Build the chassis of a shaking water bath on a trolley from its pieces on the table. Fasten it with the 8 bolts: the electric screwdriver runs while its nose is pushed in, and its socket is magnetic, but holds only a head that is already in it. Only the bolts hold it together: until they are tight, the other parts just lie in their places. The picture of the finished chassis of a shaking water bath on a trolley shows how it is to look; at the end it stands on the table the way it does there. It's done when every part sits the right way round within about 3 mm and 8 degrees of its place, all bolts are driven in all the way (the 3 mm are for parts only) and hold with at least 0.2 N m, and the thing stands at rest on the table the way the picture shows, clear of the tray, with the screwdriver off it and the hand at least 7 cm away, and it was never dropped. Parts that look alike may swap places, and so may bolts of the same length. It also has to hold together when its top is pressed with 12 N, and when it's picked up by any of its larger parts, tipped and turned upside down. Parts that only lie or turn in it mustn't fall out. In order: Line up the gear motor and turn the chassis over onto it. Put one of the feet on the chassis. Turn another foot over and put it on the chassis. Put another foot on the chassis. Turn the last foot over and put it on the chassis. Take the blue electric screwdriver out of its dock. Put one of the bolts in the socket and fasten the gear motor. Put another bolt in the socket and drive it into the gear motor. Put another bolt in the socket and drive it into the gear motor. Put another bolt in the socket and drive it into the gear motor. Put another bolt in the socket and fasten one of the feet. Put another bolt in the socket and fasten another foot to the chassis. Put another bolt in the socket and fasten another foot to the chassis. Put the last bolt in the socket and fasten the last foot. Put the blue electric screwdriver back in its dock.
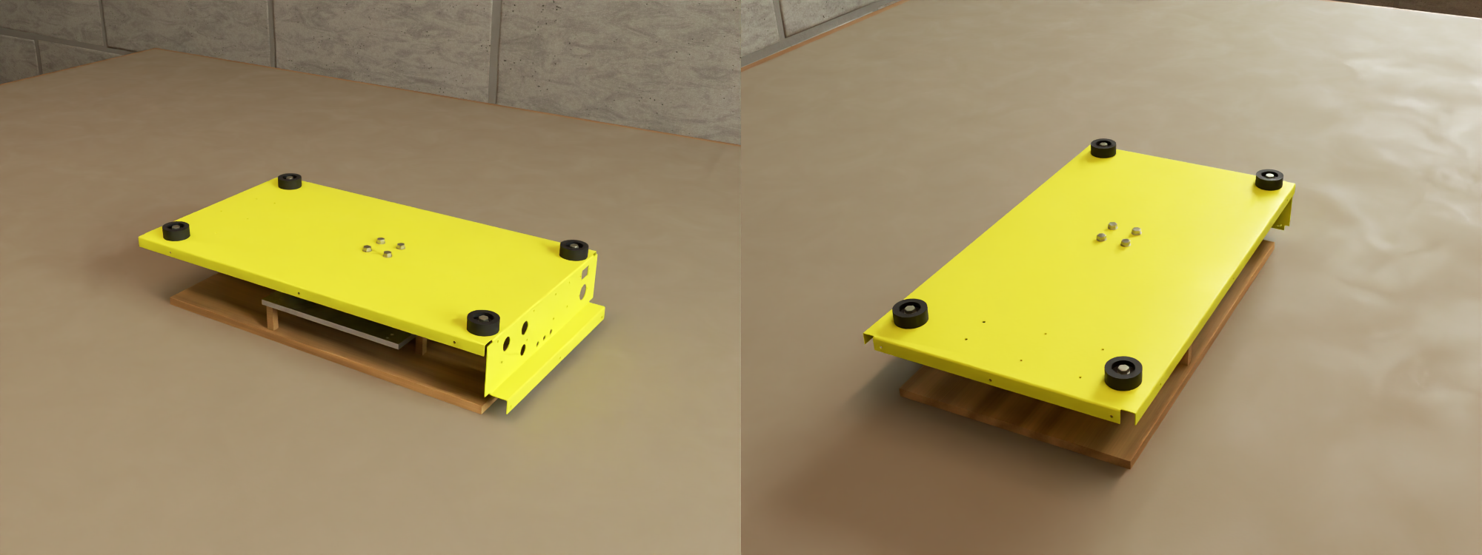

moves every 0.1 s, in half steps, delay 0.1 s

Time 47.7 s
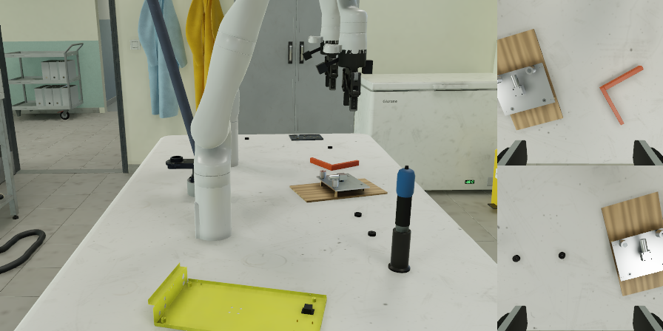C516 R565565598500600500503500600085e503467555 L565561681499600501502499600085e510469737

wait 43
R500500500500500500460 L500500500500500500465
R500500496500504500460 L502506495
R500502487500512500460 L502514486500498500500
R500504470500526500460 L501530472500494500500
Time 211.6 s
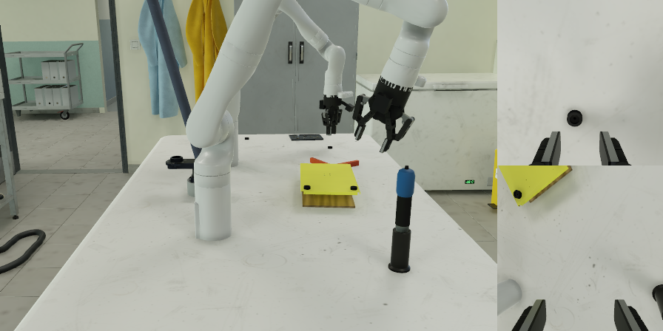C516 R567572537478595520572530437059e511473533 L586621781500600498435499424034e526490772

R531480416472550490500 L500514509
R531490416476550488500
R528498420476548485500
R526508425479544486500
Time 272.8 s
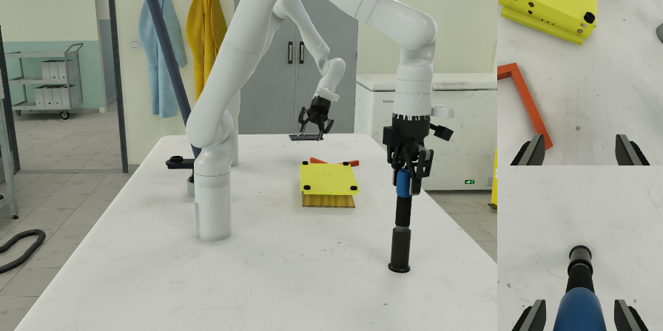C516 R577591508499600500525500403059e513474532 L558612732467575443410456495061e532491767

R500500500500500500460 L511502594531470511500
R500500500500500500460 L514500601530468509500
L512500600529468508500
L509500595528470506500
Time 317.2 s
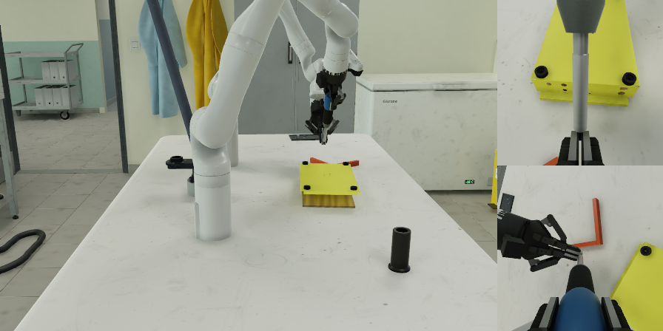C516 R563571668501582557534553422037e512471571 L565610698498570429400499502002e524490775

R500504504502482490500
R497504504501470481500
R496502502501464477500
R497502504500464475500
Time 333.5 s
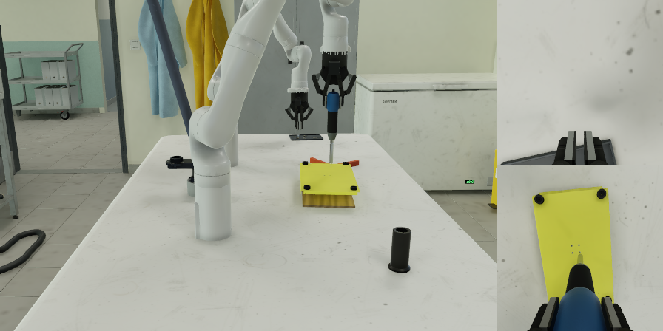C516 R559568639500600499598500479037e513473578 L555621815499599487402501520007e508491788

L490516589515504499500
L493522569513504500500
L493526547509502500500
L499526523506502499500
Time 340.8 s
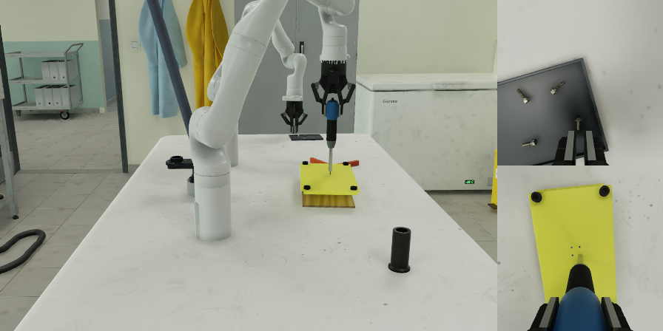C516 R559575638500600499598500479037e514473578 L552631834499600499403500524007e509498795

R500498500
hold
R500500500
R500502500
R499504498
R497502499
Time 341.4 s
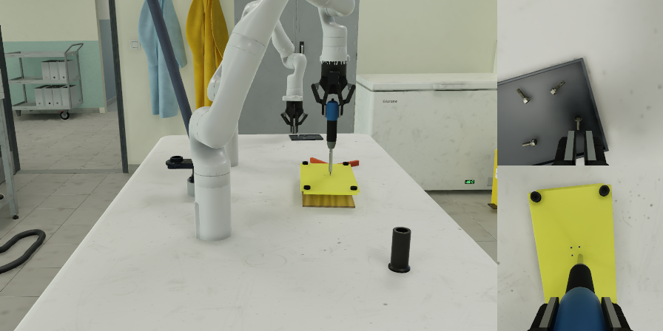C516 R559575638500600499598500479037e514473578 L552631834499600499403500524007e509498795

hold
hold
hold
hold
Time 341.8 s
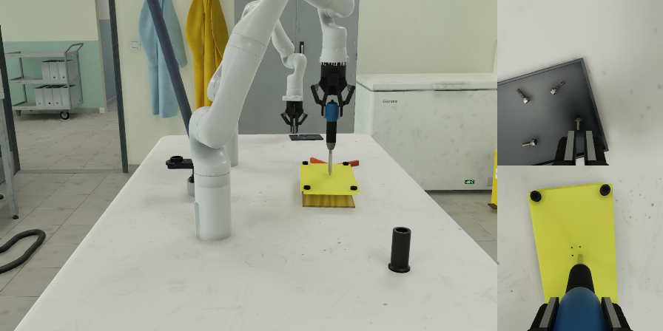C516 R559576638500600499598500479037e514473578 L552631834499600499403500524007e509498795

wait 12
R500494500
R500492500
R500492500
R503494501
R503496501
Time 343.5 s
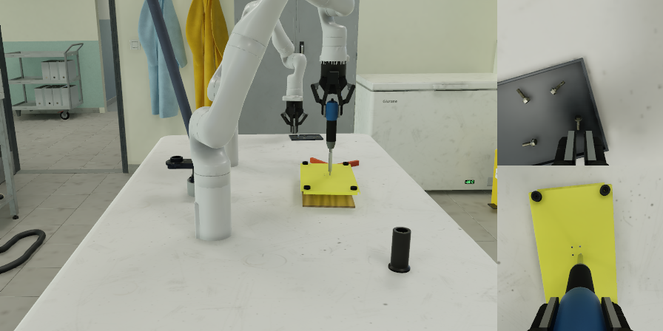C516 R559575638500600499598500479037e514473578 L552631834499600499403500524007e509498795

R500500500
hold
R500500500
R500500500
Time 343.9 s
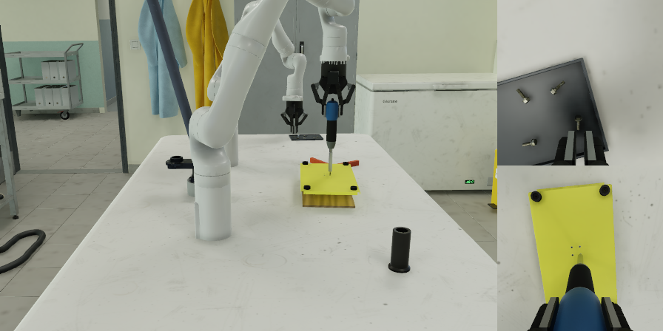C516 R559575638500600499598500479037e514473578 L552631834499600499403500524007e509498795

R499502498
R499504498
R500502500
hold
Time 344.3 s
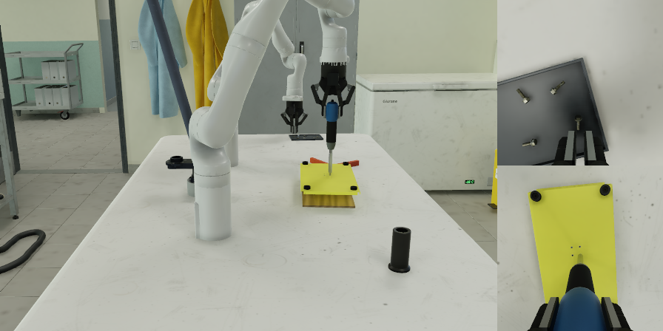C516 R559576638500600499598500479037e514473578 L552631834499600499403500524007e509498795

hold
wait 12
R500500500
R500502500
hold
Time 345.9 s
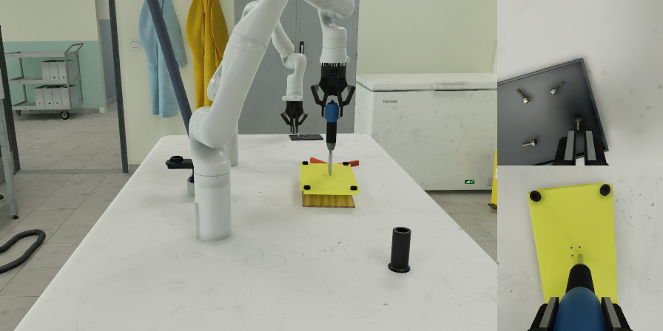C516 R559576638500600499598500479037e514473578 L552631834499600499403500524007e509498795

R502500499
hold
hold
R500500500
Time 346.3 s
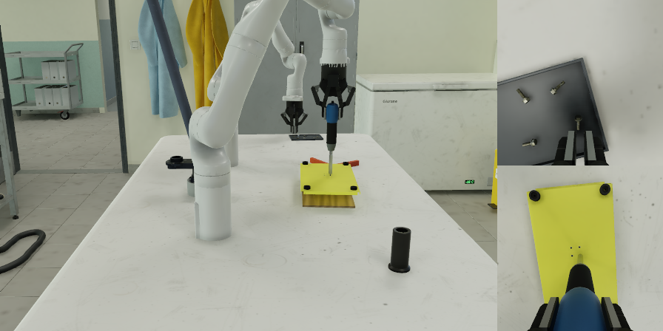C516 R559577638500600499598500479037e514474578 L552631834499600499403500524007e509498795

R500502500
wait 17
R498500501
R497500504
hold
R497500504
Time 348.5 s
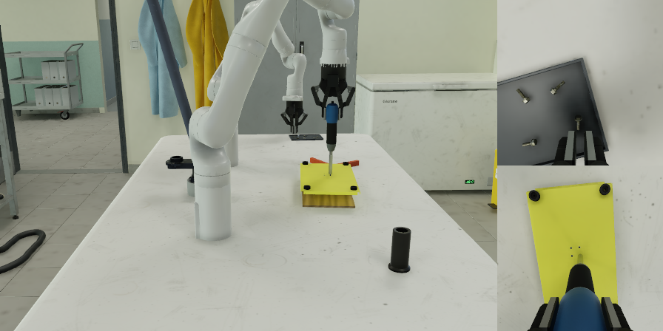C516 R559577639500600499598500479037e514474579 L552631834499600499403500524007e509498795

hold
R497498504
R499498503
R500498500
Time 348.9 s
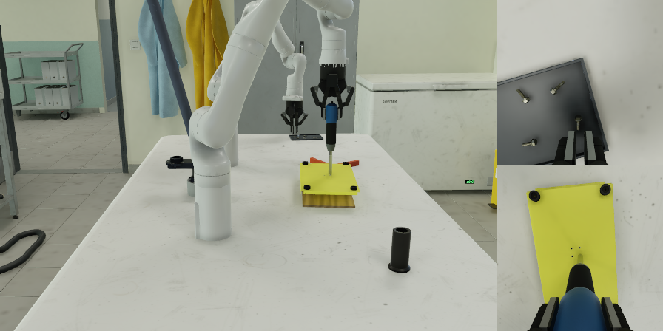C516 R558577639501600499598499479037e514474579 L552631834499600499403500524007e509498795

hold
R501500497
hold
hold
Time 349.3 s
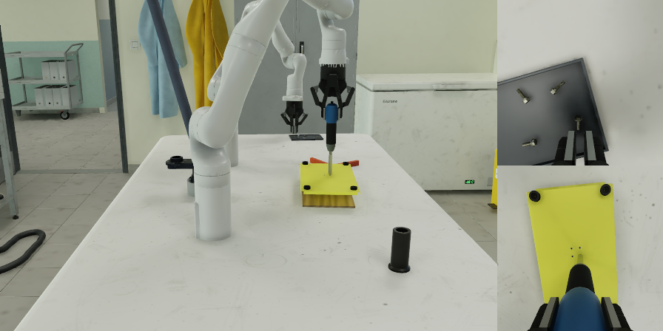C516 R559577639500600499598499479037e514474579 L552631834499600499403500524007e509498795

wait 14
R500500500
R500504500
R500508500
R500510500
R499510498
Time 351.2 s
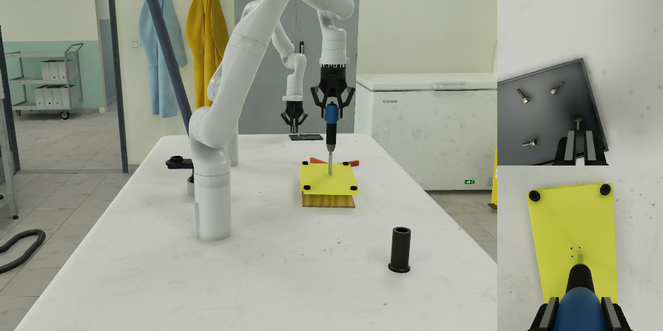C516 R559577639500600499598499479037e515474579 L552631834499600499403500524007e509498795

R499512498
hold
R499510498
hold
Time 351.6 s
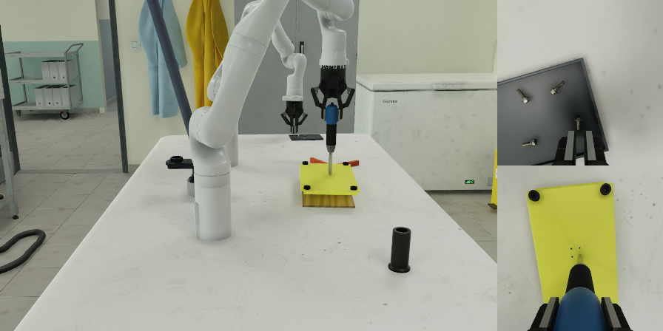C516 R559578638500600499598499479037e515474579 L552631834499600499403500524007e509498795

R499512498
hold
hold
hold
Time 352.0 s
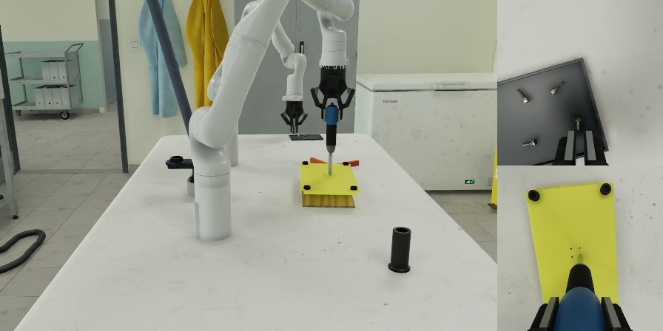C516 R559578638500600499598499479037e515474579 L552631834499600499403500524007e509498795

hold
R498512496
hold
hold
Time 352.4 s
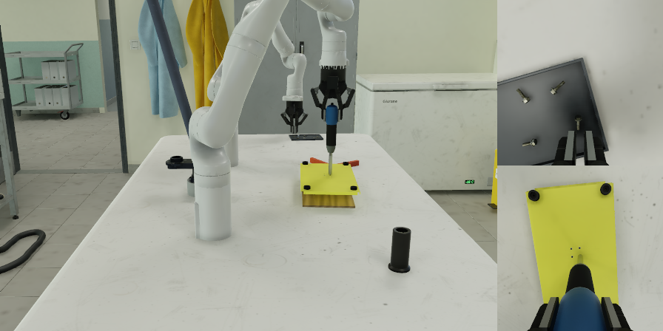C516 R559578638500600499598499479037e514473578 L552631834499600499403500524007e509498795

hold
R499510498
hold
R499512498
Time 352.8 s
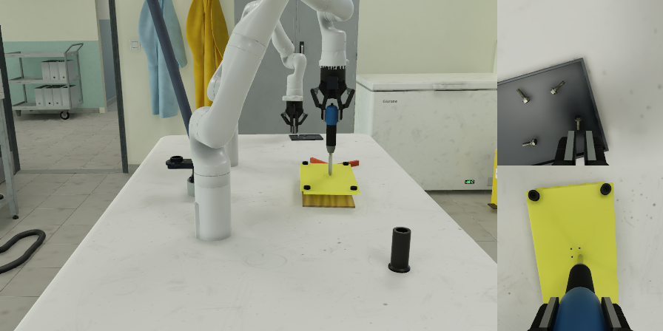C516 R559578638501600499598499479037e514473578 L552631834499600499403500524007e509498795

hold
hold
hold
hold
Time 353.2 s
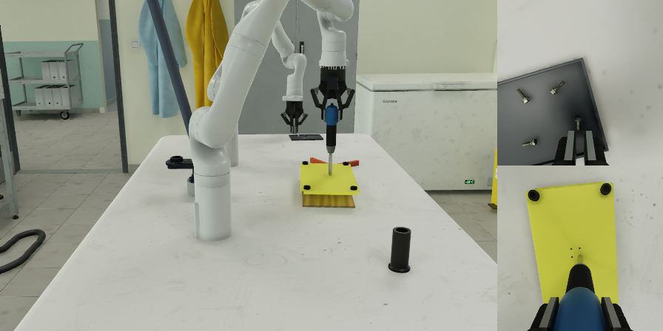C516 R559578638501600499598499479037e514474578 L552631834499600499403500524007e509498795

R499512498
hold
hold
R499512498
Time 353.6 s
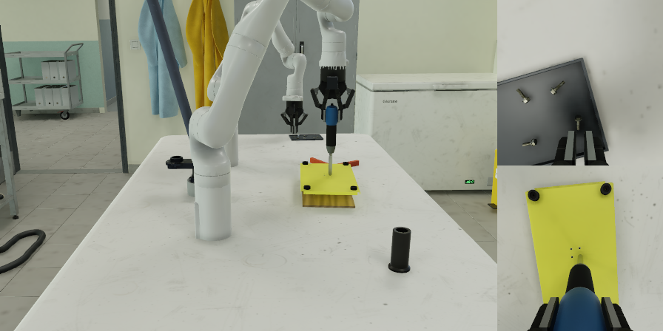C516 R559579638501600499598499479037e514474578 L552631834499600499403500524007e509498795

R499514498
hold
hold
hold
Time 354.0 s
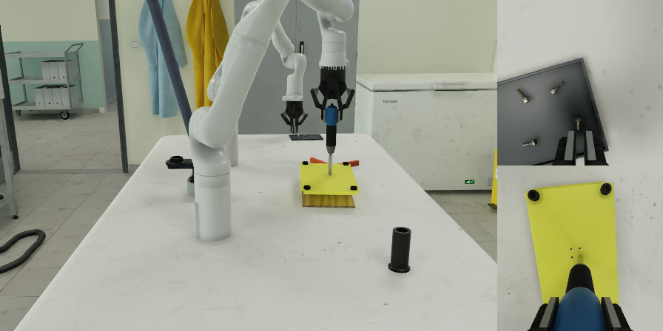C516 R559579638500600499598499479037e515474579 L552631834499600499403500524007e509498795

hold
hold
R499514498
hold
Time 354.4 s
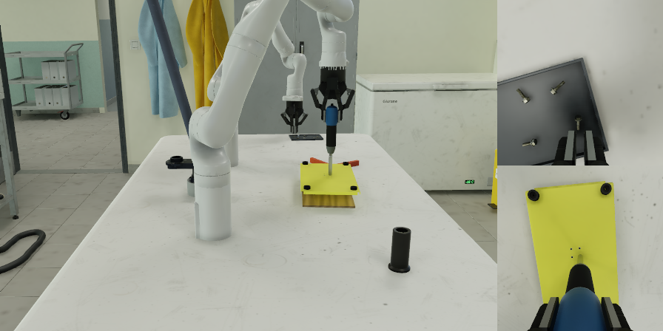C516 R559579638500600499598499479037e515474579 L552631834499600499403500524007e509498795

hold
hold
hold
hold
